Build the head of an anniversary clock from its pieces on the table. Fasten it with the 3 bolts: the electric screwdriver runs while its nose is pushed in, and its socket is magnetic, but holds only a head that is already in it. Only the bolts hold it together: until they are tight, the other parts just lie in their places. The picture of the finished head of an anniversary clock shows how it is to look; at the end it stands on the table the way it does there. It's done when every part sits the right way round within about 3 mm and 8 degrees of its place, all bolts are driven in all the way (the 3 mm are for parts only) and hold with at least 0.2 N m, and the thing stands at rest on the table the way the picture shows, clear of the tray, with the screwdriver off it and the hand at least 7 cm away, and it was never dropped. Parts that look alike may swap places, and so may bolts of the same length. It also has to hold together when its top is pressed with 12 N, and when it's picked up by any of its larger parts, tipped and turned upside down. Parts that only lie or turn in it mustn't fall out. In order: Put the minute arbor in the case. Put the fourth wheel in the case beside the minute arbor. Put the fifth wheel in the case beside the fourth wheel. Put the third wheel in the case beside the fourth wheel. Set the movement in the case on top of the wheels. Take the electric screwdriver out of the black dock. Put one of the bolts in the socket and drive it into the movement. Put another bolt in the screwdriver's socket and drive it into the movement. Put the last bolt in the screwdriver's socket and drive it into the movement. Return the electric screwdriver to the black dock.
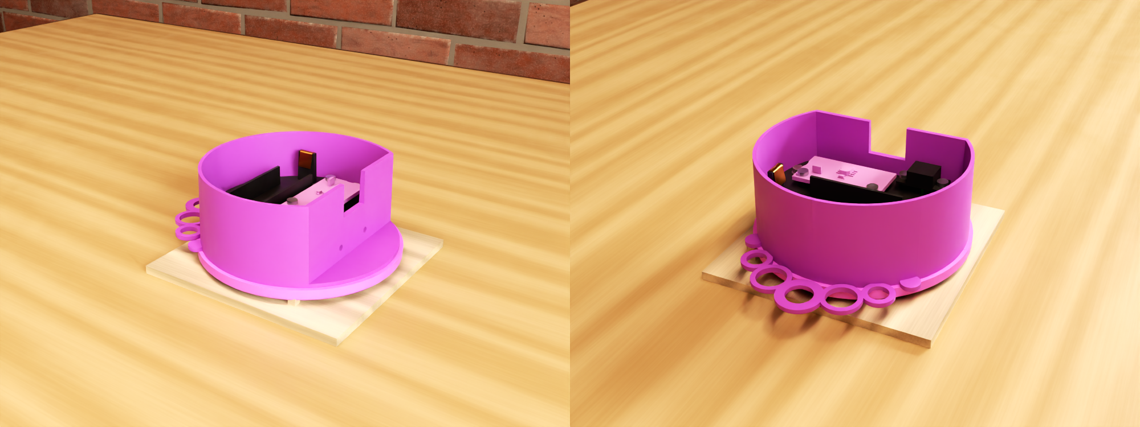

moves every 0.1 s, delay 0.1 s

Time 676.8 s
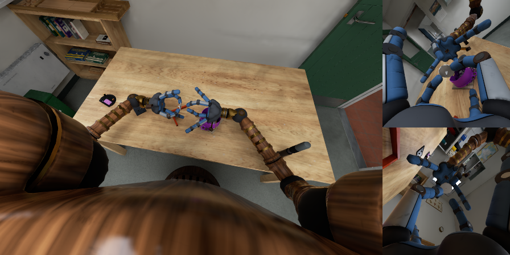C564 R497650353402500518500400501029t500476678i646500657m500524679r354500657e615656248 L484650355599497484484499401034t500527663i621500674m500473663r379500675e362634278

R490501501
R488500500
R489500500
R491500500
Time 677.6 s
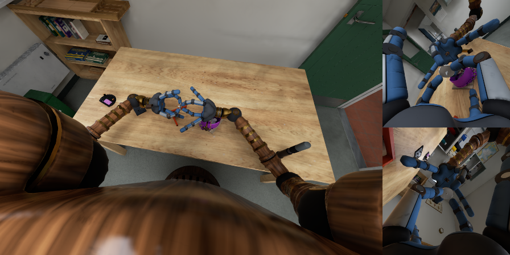C564 R490651354402500518500400501029t500476678i646500657m500524679r354500657e613657251 L484650355599497484484499401034t500527663i621500674m499473663r379500675e363634278

R501499499500500500500 Lm501505497
hold
hold
Lm500505497
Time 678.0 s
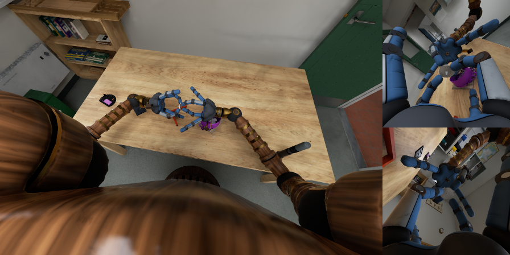C564 R490651354402500518500400501029t500476678i646500657m500524679r354500657e613656252 L484650355599497484484499401034t500527663i621500674m500473663r379500675e362634278

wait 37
R500499498
R499499499
R498499499
R497499499
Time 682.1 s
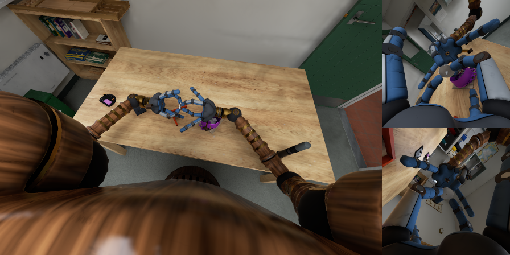C564 R490651354402500518500400501029t500476678i646500657m500524679r354500657e613656252 L484650355599497484484499401034t500527663i621500674m500473663r379500675e362634278

R497499499
R498499500
R499499500
hold
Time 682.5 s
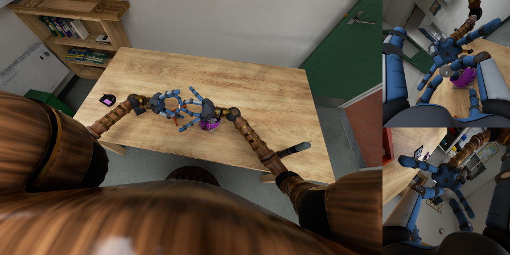C564 R488651354402500518500400501029t500476678i646500657m500524679r354500657e612657253 L484650355599497484484499401034t500527663i621500674m500473663r379500675e362634278

hold
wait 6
R500499498
R499499499
hold
